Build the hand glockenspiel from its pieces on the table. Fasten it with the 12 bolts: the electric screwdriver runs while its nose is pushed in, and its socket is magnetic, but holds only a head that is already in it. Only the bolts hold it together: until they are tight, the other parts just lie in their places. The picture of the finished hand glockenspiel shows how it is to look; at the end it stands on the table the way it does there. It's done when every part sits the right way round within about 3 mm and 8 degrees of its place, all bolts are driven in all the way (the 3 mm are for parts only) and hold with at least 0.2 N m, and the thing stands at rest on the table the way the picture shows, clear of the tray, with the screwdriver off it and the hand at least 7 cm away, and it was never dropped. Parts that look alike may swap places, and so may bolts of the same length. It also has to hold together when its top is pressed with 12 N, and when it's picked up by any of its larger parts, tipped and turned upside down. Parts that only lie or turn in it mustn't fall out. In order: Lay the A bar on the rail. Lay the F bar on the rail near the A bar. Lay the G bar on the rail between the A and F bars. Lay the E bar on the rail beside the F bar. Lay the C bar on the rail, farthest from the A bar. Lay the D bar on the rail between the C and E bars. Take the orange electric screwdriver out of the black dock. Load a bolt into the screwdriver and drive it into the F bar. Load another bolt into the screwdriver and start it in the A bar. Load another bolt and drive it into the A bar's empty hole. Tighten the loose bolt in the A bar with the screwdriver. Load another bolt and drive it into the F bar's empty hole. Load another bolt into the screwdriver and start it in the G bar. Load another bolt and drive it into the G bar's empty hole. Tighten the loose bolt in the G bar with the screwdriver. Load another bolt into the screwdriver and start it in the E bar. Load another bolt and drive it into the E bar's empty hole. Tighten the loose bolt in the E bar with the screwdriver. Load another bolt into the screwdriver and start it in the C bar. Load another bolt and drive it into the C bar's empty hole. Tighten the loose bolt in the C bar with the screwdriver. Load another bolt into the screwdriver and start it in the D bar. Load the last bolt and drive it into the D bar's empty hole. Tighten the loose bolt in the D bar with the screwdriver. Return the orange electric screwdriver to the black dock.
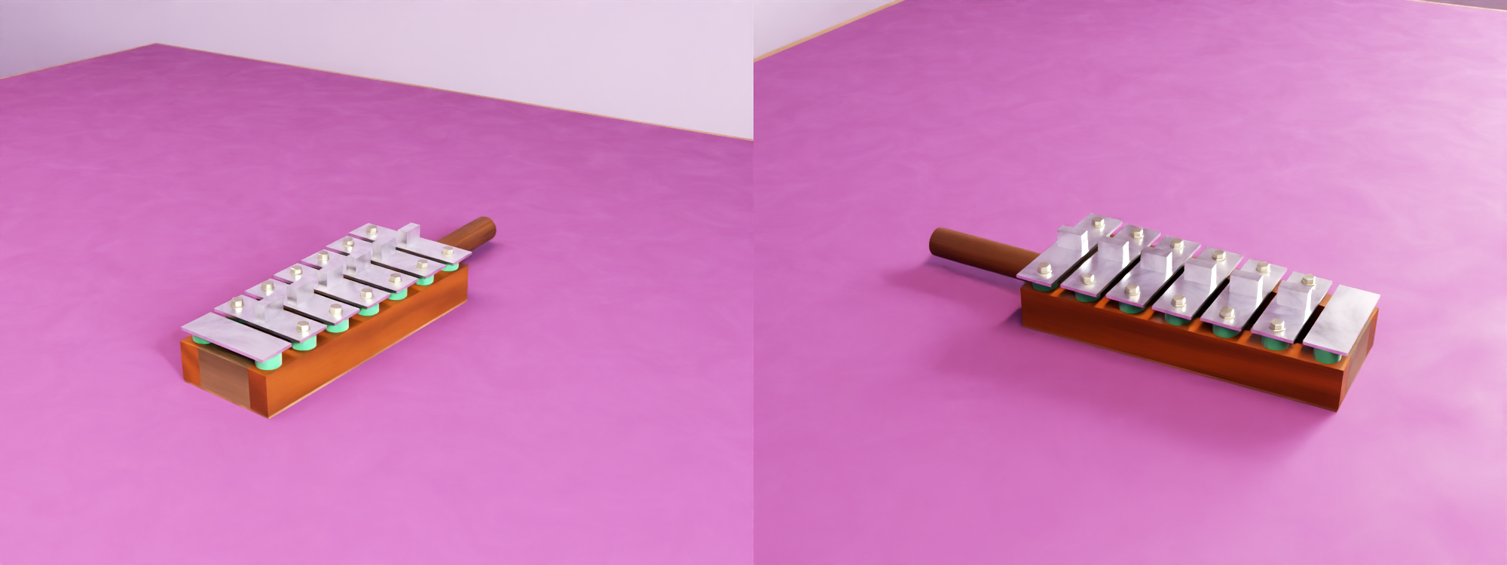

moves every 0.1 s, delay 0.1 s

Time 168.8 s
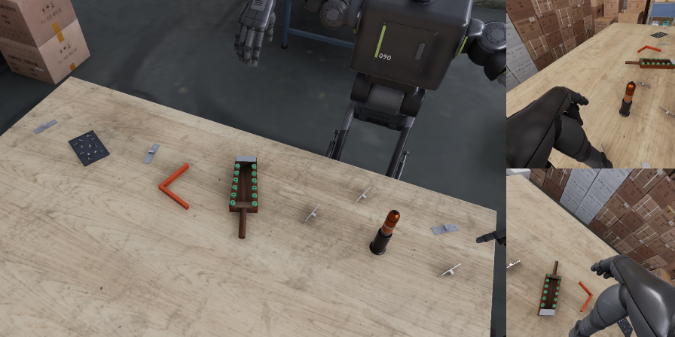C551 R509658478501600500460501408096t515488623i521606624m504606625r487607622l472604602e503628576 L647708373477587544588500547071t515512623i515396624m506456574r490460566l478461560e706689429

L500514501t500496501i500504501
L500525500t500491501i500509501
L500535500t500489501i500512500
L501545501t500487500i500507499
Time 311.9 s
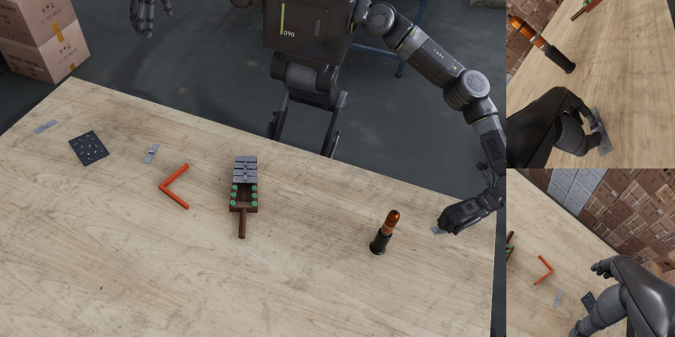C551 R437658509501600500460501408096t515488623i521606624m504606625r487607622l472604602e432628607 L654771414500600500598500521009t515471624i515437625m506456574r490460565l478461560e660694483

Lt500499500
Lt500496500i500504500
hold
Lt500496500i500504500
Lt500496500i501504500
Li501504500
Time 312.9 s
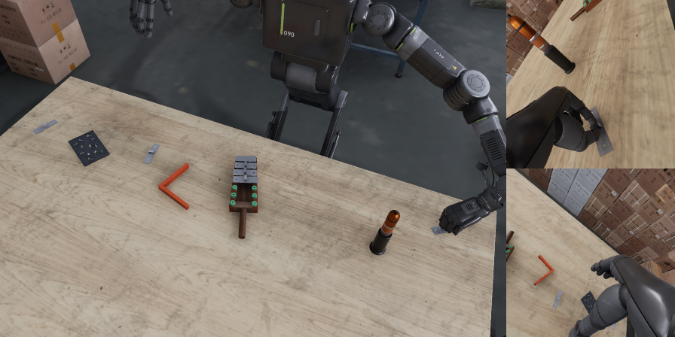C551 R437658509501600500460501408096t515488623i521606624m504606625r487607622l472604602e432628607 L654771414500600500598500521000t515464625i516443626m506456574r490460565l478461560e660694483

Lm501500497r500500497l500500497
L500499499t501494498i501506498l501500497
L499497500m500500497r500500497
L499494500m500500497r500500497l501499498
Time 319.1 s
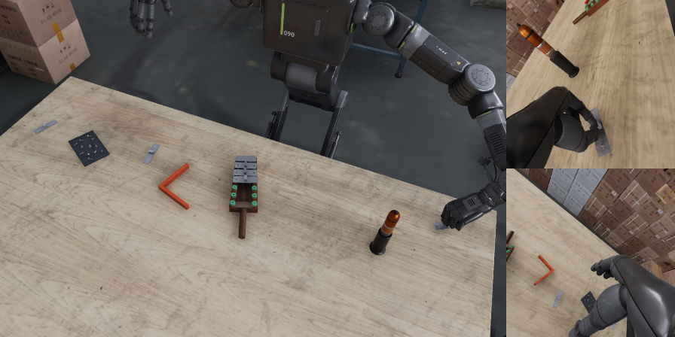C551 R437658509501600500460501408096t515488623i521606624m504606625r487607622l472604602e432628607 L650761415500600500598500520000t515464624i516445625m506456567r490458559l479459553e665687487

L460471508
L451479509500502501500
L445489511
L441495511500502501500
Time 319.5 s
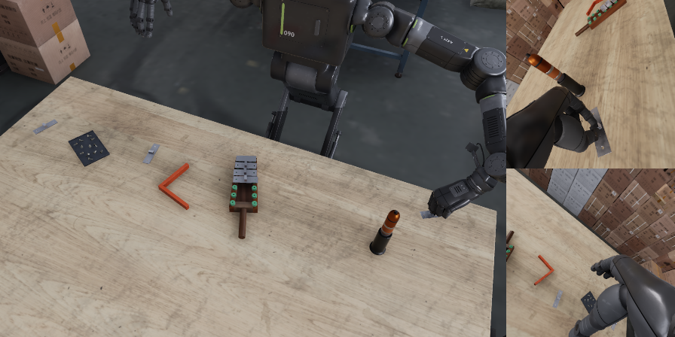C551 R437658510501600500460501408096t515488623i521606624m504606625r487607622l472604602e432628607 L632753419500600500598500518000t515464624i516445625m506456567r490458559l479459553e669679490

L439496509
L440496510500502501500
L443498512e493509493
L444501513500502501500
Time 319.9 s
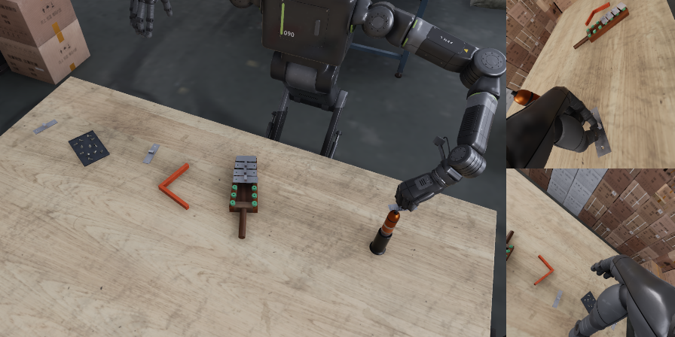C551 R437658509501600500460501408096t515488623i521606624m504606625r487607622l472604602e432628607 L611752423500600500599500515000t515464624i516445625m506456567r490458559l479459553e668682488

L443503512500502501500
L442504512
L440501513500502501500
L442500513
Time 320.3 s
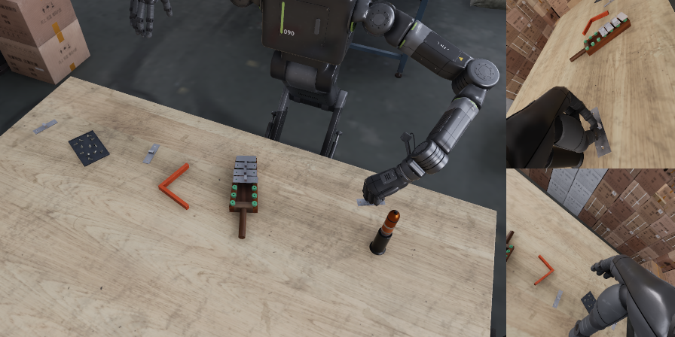C551 R437658509501600500460501408096t515488623i521606624m504606625r487607622l472604602e431628607 L588753428499600500599501513000t515464624i516445625m506456567r490458559l479459553e661691483

L443499512500502501500
L443499512e473521481
L442500513500502500500
L442500513500502500500
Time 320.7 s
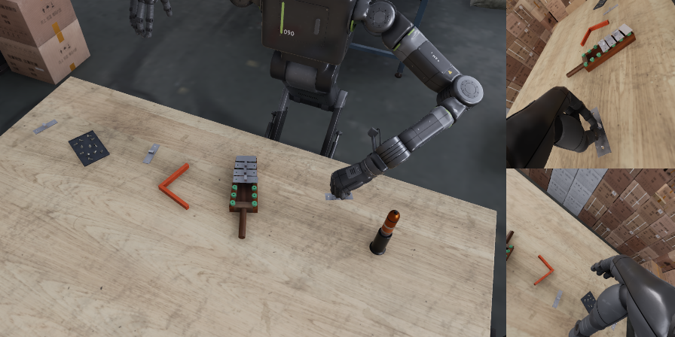C551 R437658509501600500460501408096t515488623i521606624m504606625r487607622l472604602e432628607 L564753433498600500599502511000t515464624i516445625m506456567r490458559l479459553e650700476

L442498512500502501500
L442498510
L441499510500502501500
L441499510
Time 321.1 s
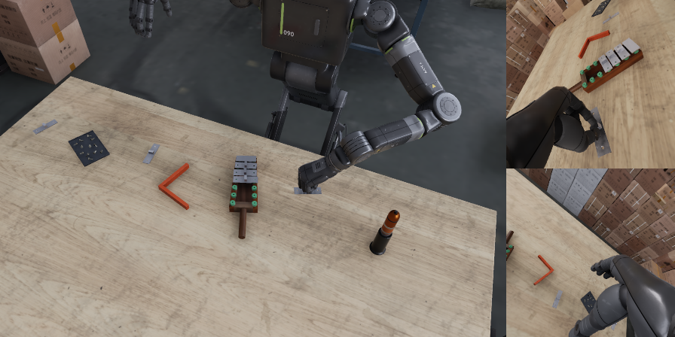C551 R437658509501600500460501408096t515488623i521606624m504606625r487607622l472604602e432628607 L540753438498600501600502508000t515464624i516445625m506456567r490458559l479459553e633708469

L441499511500502500500
L442500511
L443501511500502501500
L447505512
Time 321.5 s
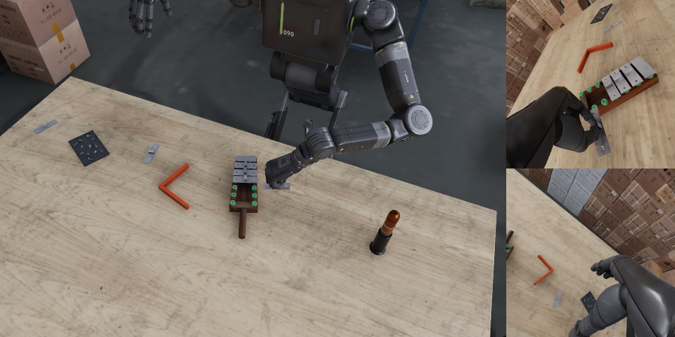C551 R436658509501600500460501408096t515488623i521606624m504606625r487607622l472604602e432628607 L516753442498600501600502506000t515464624i516445625m506456567r490458559l479459553e612713464

L453508511499501501500
L464513509499501501500
L478514505
L491513502
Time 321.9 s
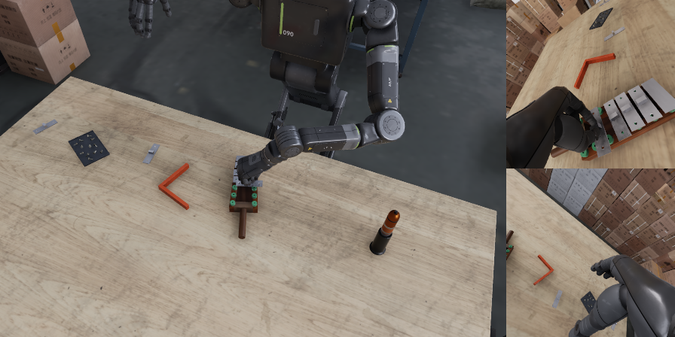C551 R436658509501600500460501408096t515488623i521606624m504606625r487607622l472604602e432628607 L498757447497600501600503504000t515463624i516445625m506456567r490458559l479459553e598716465

L498509500
L501504499
hold
hold
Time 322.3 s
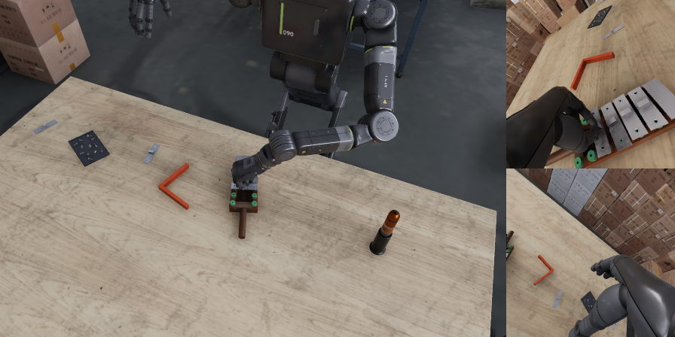C551 R437658509501600500460501408096t515488623i521606624m504606625r487607622l472604602e432628607 L497761447497600501600503504000t515463624i516445625m506456567r490458559l479459553e597717466

hold
hold
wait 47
Lt500495499
hold
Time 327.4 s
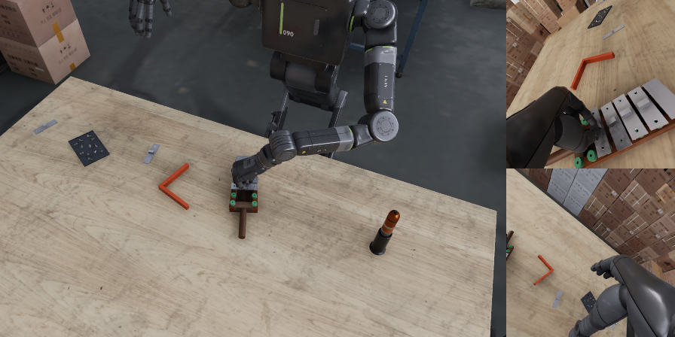C551 R436658509501600500460501408096t515488623i521606624m504606625r487607622l472604602e432628607 L497761447496600501600503504000t515463624i516445625m506456567r490458559l479459553e597717466

hold
Lt501495499
hold
hold
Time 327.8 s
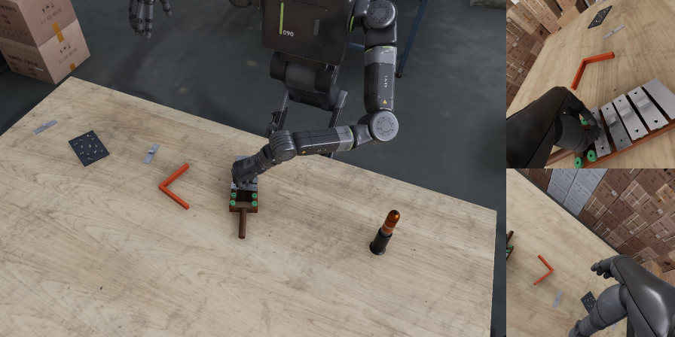C551 R436658509501600500460501408096t515488623i521606624m504606625r487607622l472604602e432628607 L497761447496600501600503504000t515464624i516445625m506456567r490458559l479459553e597717466

hold
hold
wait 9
Lt501494498
hold
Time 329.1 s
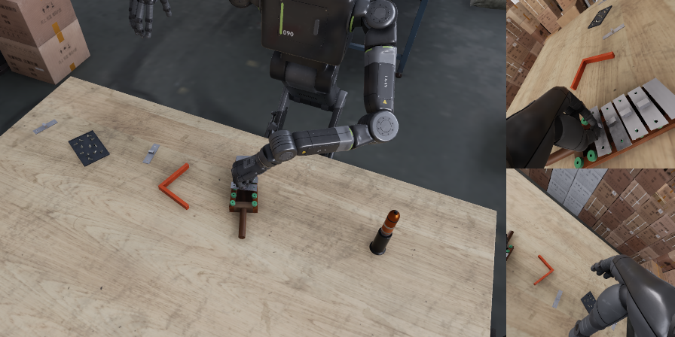C551 R436658509501600500460501408096t515488623i521606624m504606625r487607622l472604602e432628607 L497761447496600501600503504000t515464624i516445625m506456566r490458559l479459553e597717466

hold
hold
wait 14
L501500501500499499500e499497497
L501500501499497497500
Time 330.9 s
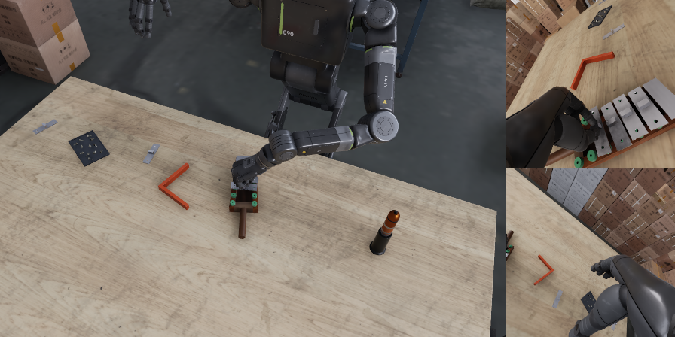C551 R436658509501600500460501408096t515488623i521606624m504606625r487607622l472604602e432628607 L497761447497600501600503504000t515463624i516445625m506456566r490458559l479459553e597716466

L501500501499497497500
L500500500500498498500
L500500500500499499500
hold
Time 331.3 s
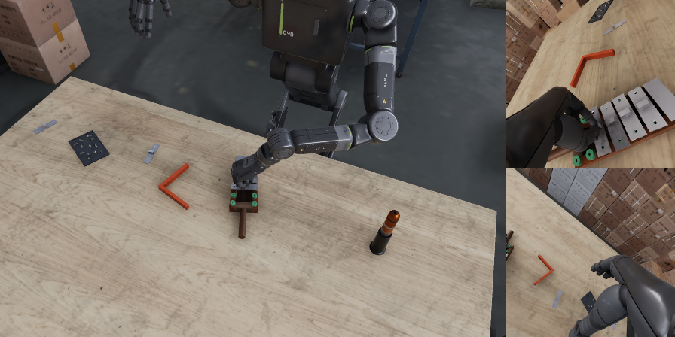C551 R436658509501600500460501408096t515488623i521606624m504606625r487607622l472604602e432628607 L497761447500600500600500507000t515463624i516445625m506456566r490458559l479459553e596716465

hold
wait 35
Lt502494499
hold
hold
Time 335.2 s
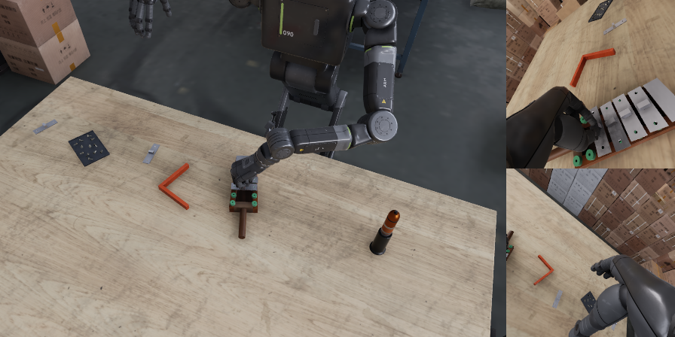C551 R436658509501600500460501408096t515488623i521606624m504606625r487607622l472604602e432628607 L497761447500600500600500507000t515463624i516445625m506456566r490458559l479459553e596716465

Lt501494498
hold
hold
hold
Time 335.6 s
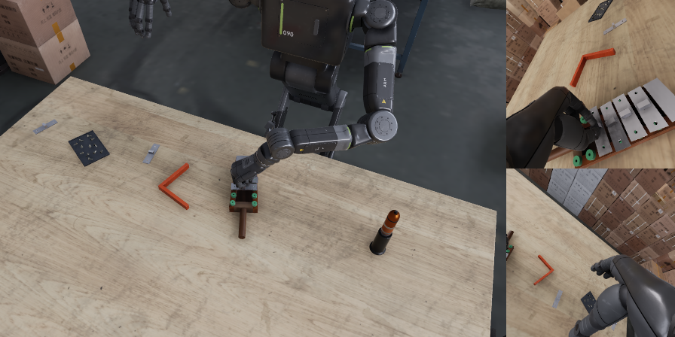C551 R436658509501600500460501408096t515488623i521606624m504606625r487607622l472604602e432628607 L497761447500600500600500507000t515463624i516445625m506456566r490458559l479459553e596716465

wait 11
Lt500494498
hold
hold
hold
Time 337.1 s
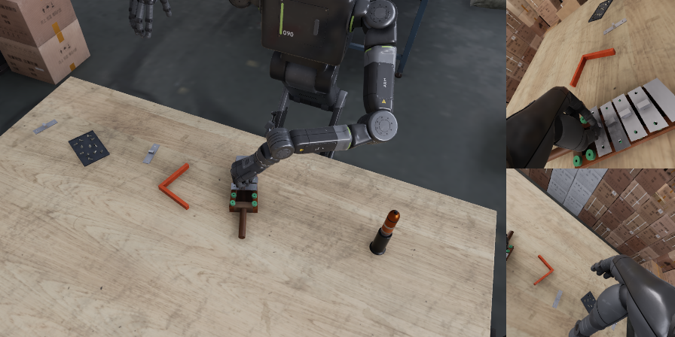C551 R436658509501600500460501408096t515488623i521606624m504606625r487607622l472604602e432628607 L497761447500600500600500507000t515463624i516445625m506456566r490458559l479459553e596716465

hold
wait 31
Lt502494499
hold
hold
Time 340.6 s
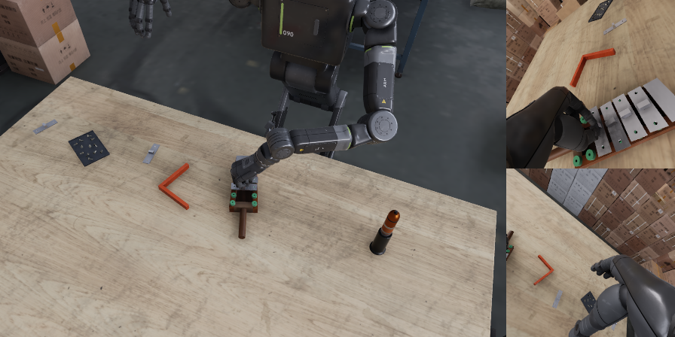C551 R436658509501600500460501408096t515488623i521606624m504606625r487607622l472604602e432628607 L497761447500600500600500507000t515463624i516445625m506456566r490458559l479459553e596716465

Lt501494498
Li501505499
hold
hold
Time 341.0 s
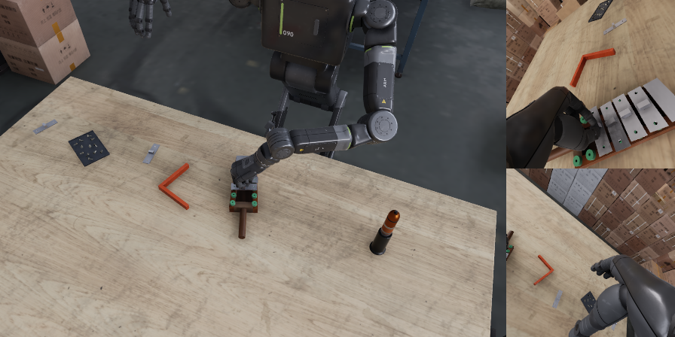C551 R436658509501600500460501408096t515488623i521606624m504606625r487607622l472604602e432628607 L497761447500600500600500507000t516463624i516444626m506456566r490458559l479459553e596716465

hold
hold
Lt500495498
hold
hold
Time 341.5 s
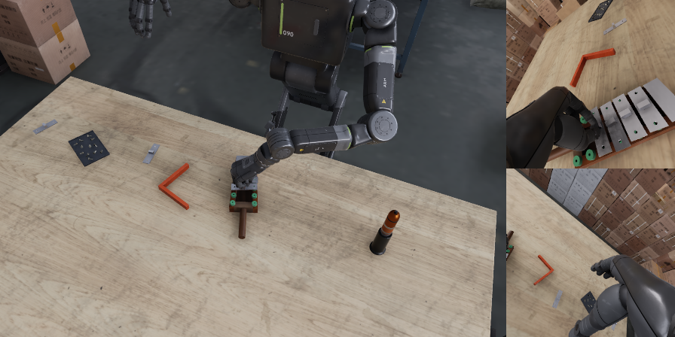C551 R436658509501600500460501408096t515488623i521606624m504606625r487607622l472604602e432628607 L497761447500600500600500507000t515463624i516444626m506456566r490458559l479459553e596716465

hold
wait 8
Lt501495499
hold
hold
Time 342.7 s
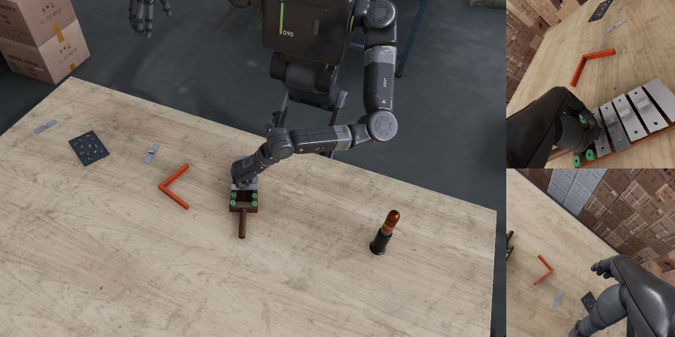C551 R436658509501600500460501408096t515488623i521606624m504606625r487607622l472604602e432628607 L497761447500600500600500507000t515463624i516444626m506456566r490458559l479459553e596716465

hold
hold
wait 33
Ri498500500m500488501r500494501l500499500
Ri496500500m500457488r500467498l502482507
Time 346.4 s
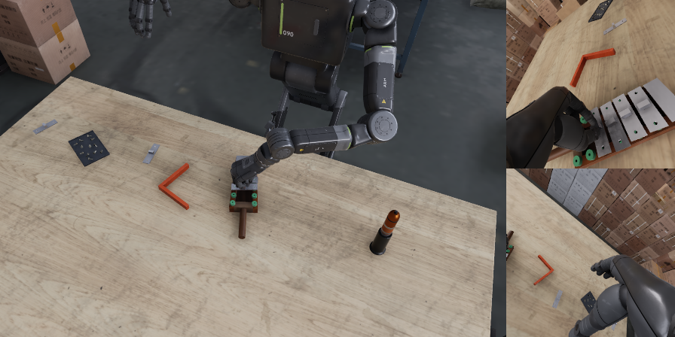C551 R436658509501600500460501408096t515488623i521606624m504604626r487606622l472604602e432628607 L497761447500600500600500507000t515463624i516444626m506456566r490458559l479459553e596716465

Ri495500500m502441464r502438474l505451500
Rm502456455r502444453l507437474
Ri498500500m502480465r503469452l505456455
Rl503484459
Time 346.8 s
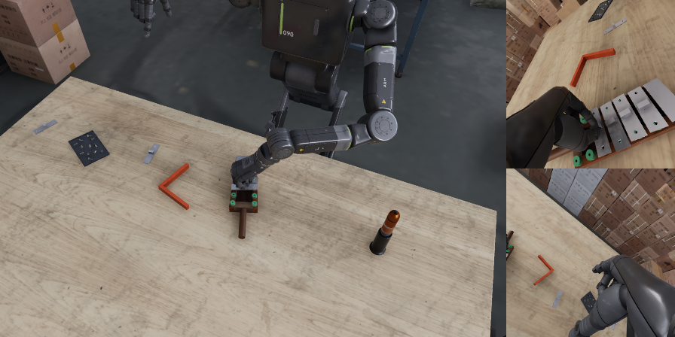C551 R436658509501600500460501408072t515488623i516604624m506545580r490540575l478538572e432628607 L497761447500600500600500507000t515463624i516444626m506456566r490458559l479459553e596716465

Rm500498493l500500480
Rm500500495l501500496
Rm500500497r501500498l501500498
hold
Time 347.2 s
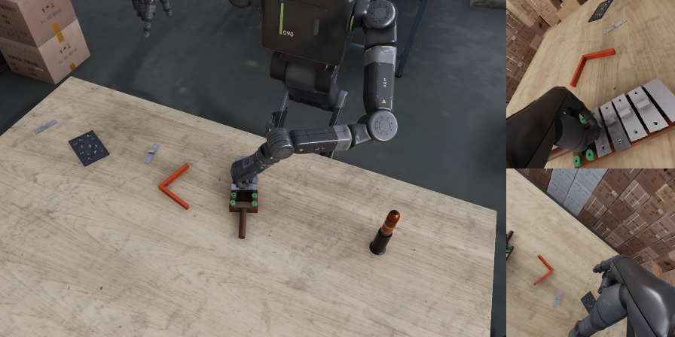C551 R436658509501600500460501408072t515488623i516605624m506544575r490539569l479539561e432628607 L497761447500600500600500507000t515463624i516444626m506456566r490458559l479459553e596716465

Rr500500498
Rr500500498l500500499
hold
hold
Rr500501499
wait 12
Lt501496499
Lt500498499i500502499
Lt500501500i500499500
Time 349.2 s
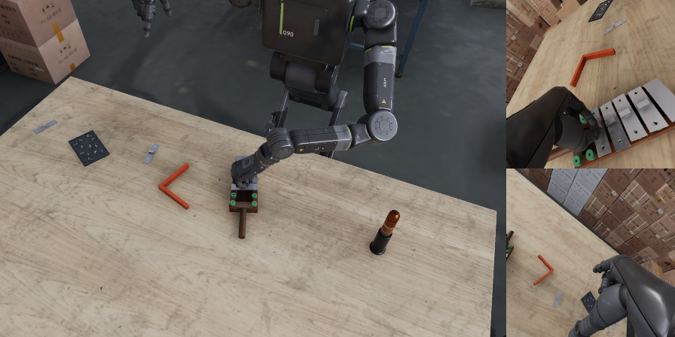C551 R436658509501600500460501408072t515488623i516605624m506544575r490540567l479539560e432628607 L497761447500600500600500507000t515464624i516444626m506456566r490458559l479459553e596716465

Lt500501500
Lt500502500i500498500
Lt500502500i500497500
Lt500504500i499495500
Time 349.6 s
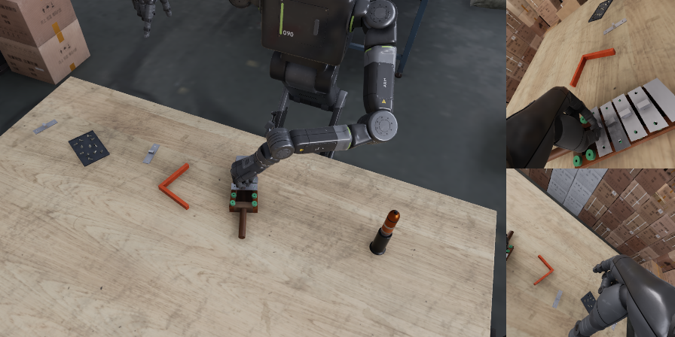C551 R436658509501600500460501408072t515488623i516605624m506544575r490540567l479539560e432628607 L497761447500600500600500507001t515465624i516443626m506456566r490458559l479459553e596716465

Lt500503500i499495500m500501503r500501503l500501502
Lm500502504r500501505l500501504
Lm500502504l500501504
Lm500500502r500500504l500501504
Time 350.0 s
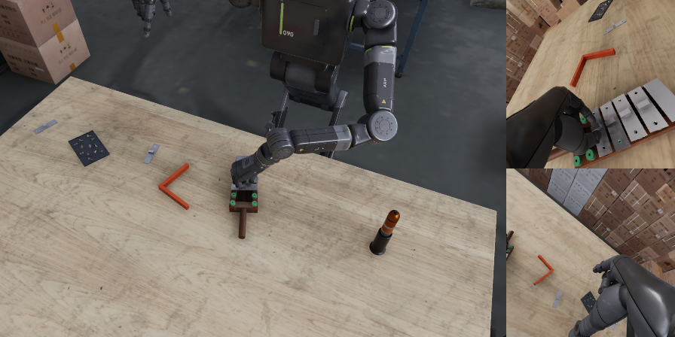C551 R436658509501600500460501408072t515488623i516605624m506544575r490540567l479539560e432628607 L497761447500600500600500507006t515469624i516438626m507458570r490460563l478460556e596716465

L502497500m500500502
L502493500
L506486498m500500502
L512479495m500499502
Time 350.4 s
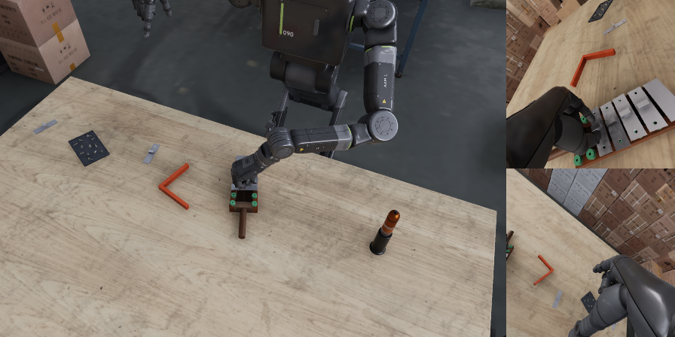C551 R436658509501600500460501408072t515488623i516605624m506544575r490540567l479539560e432628607 L497760447500600500600500507006t515469624i516437626m507458572r490459565l478461559e597715465

L522473491
L530468487
L537466485500499500500
L542467484
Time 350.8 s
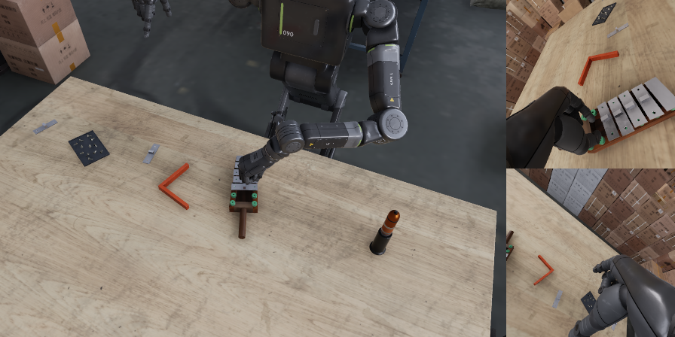C551 R436658509501600500460501408072t515488623i516605624m506544575r490540567l479539560e432628607 L506748443500600499600500508006t515469624i516437626m507457574r490459566l478461559e607710462

L546469484501499500500
L549470483
L550472482
L551474480500499500500
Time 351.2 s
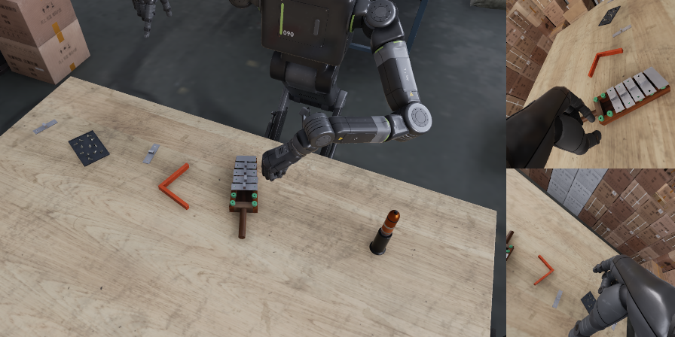C551 R436658509501600500460501408072t515488623i516605624m506544575r490540567l479539560e432628607 L525736436500600500600500509006t515469624i516437626m507457574r490459566l478461559e622703461

L551476480
L551478480
L550480480
L550481479501499499500
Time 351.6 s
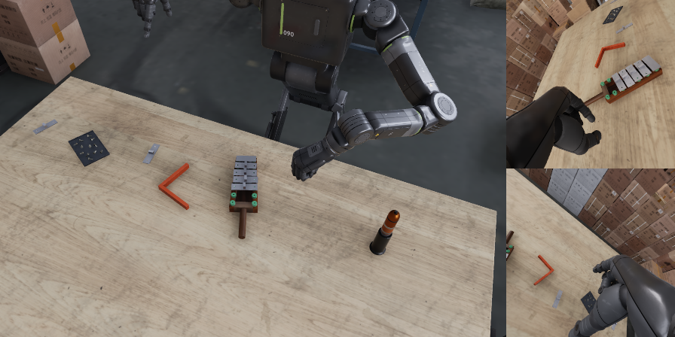C551 R437658509501600500460501408072t515488623i516605624m506544575r490540567l479539560e432628607 L545727428500600500599501510006t515469624i516437626m507457574r490459566l478461559e637697464

L550481479
L550480480500499500500e526481510
L547482482
L543483483500499500500
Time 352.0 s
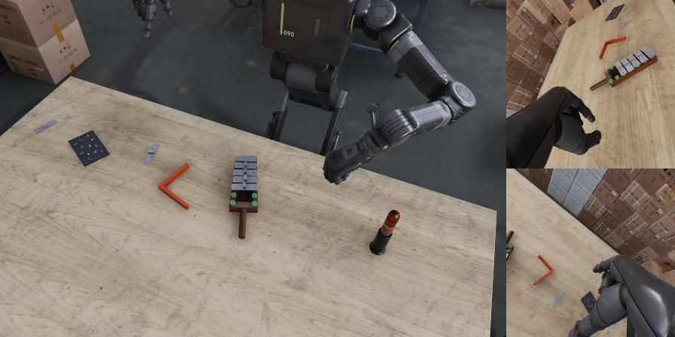C551 R437658509501600500460501408072t515488623i516605624m506544575r490540567l479539560e432628607 L566719420500600500599500511006t515469624i516437626m507457574r490459566l478461559e647689468

L532488488
L521491492
L510496496
hold
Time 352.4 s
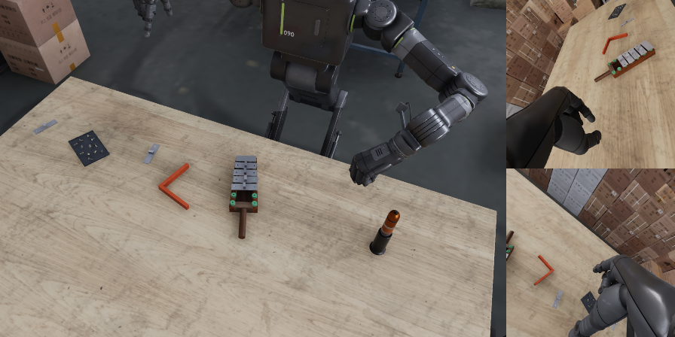C551 R437658509501600500460501408072t515488623i516605624m506544575r490540567l479539560e432628607 L578714415499600500599501512006t515469624i516437626m507457574r490459566l478461559e651687470

L500499500
hold
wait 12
R500500500500500499500
R503500498499501497500
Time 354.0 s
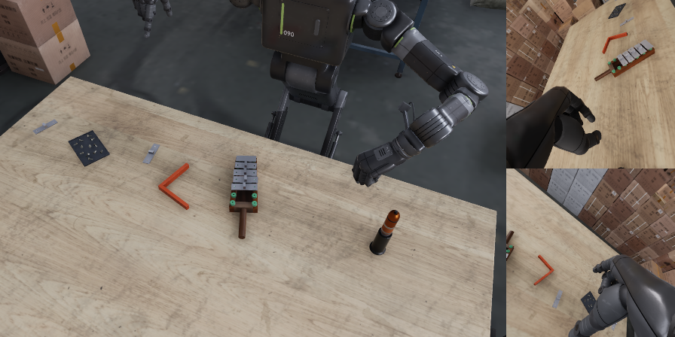C551 R437658509501600500460501408072t515488623i516605624m506544575r490540567l479539560e432628607 L578714415500600500599500512006t515469624i516437626m507457574r490459566l478461559e651687470

R507501495497502493500
R513501492495502487500e498504501
R518501490493504481500
R522499487491506475500e496509502
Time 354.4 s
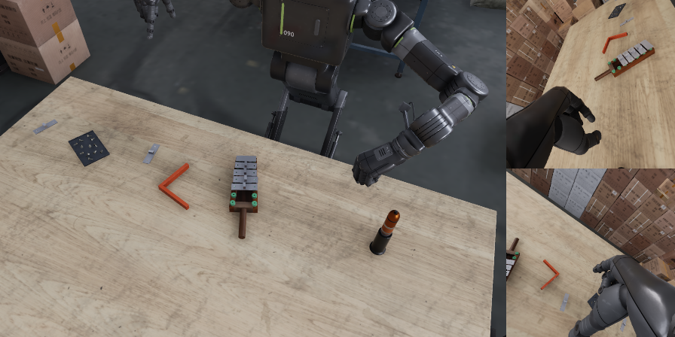C551 R441658507514599495458501409072t515488623i516605624m506544575r490540567l479539560e431630607 L578714415500600500599500512006t515469624i516437626m507457574r490459566l478461559e651687470

R525496485490507469500e495511502
R527490483490509463500
R528484481490512457500e493516501
R525478480490514451500e493516501
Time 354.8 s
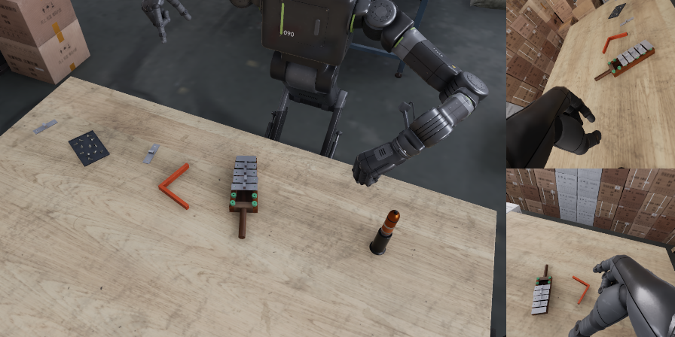C551 R453655500555581478450511414072t515488623i515605624m506544575r490540567l479539560e428635607 L578714415500600500599500512006t515469624i516437626m507457574r490459566l478461559e651687470

R520470480491515446500
R511463480493516440500e492521500
R498460479496518434500
R482459479498519429500e493523499
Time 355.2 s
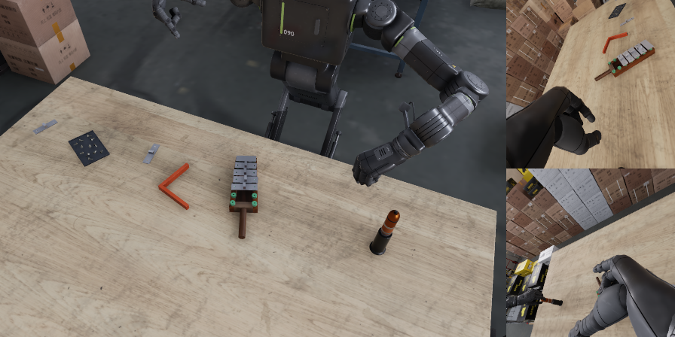C551 R461638489588507452455547424072t515488623i515605624m506544575r490540567l479539560e425643607 L578715415500600500599500512006t515469624i516437626m507457574r490459566l478461559e651687470

R467463480500518425500
R451473481503518421500
R438489483505517419500
R430508485507517417500
